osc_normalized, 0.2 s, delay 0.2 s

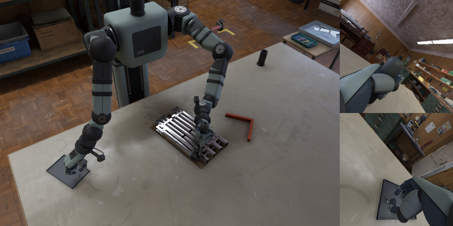R 432 -495 29, 0 0 -100, -10 -100 0, 4, tips 15 27 91, 15 52 92, 5 37 62, -8 34 55. L 636 -92 178, 26 -96 9, -96 -27 -8, 0, tips 31 -55 86, 16 -28 62, 5 -27 61, -7 -24 56. Base. Camera 1101 -506 939, -59 38 -71, 54 84 1

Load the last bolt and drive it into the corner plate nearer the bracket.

[0.000, 0.000, 0.000, 0.000, 0.000, 0.000, 0.89, 0.000, 0.000, 0.000, 0.000, 0.000, 0.000, 0.000, 0.000, 0.000, 0.000, 0.000, 0.000, 0.000, 0.002, 0.014, 0.000, 0.000, 0.000, 1.00, 0.000, 0.000, 0.000, 0.000, 0.000, 0.000, -0.006, 0.000, 0.000, 0.000, 0.000, 0.000, 0.000, 0.000, 0.000]
